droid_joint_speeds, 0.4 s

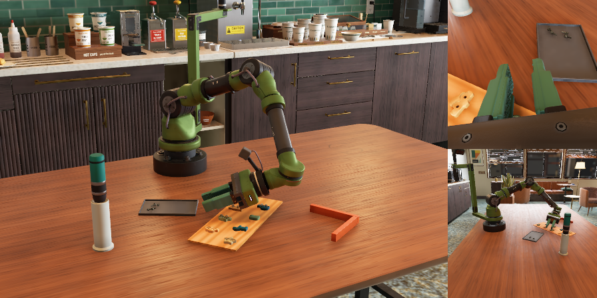R joints 17 64 -28 80 -61 103 -88, 217 -350 52, -89 -28 -35, -37 91 19, 25. Camera 664 -1599 605, -29 91 -30, 95 31 0

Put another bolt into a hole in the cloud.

[0.26, -1.02, 0.15, 1.42, -0.02, -1.71, 0.39, 0.77]
